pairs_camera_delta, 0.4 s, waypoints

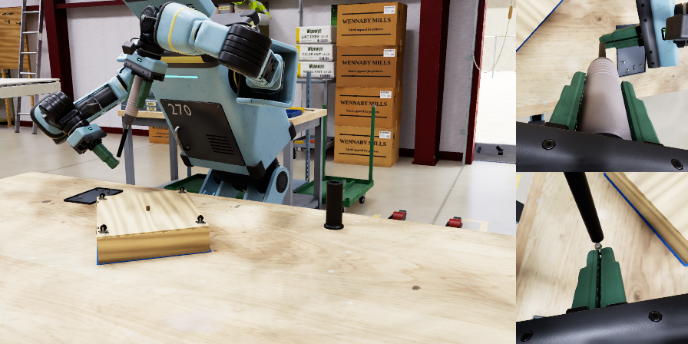R -393 -24 1406, 70 71 7, -13 22 -97, 2. L -321 -187 1359, -34 91 25, -73 -42 54, 34. Base. Camera 1168, -1 -97 -22

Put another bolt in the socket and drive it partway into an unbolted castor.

R: position x=+2 y=-12 z=-5 grip=-2 | L: position x=+0 y=-1 z=+0 rotation rx=+0.0 ry=+0.0 rz=+0.1 grip=-33 | base forward=+0 left=+0 turn_left=+0.0
